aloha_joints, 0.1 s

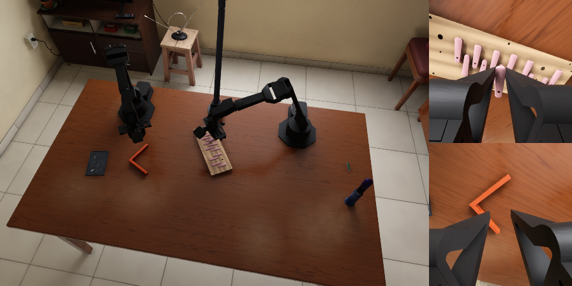R joints 27 -8 113 0 74 -3, 338 -331 152, 2 1 -100, -49 87 0, 27. L joints 68 25 81 0 74 -158, 235 35 89, 0 0 -100, 72 69 1, 12. Camera 1114 200 1395, -54 -10 -83, -18 98 -1
[1.192, 0.436, 1.413, -0.006, 1.292, -2.754, 0.18, 0.464, -0.140, 1.974, 0.000, 1.288, -0.052, 0.41]

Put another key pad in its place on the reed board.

[1.288, 0.471, 1.361, -0.006, 1.311, -2.756, 0.03, 0.464, -0.140, 1.974, 0.000, 1.288, -0.052, 0.41]
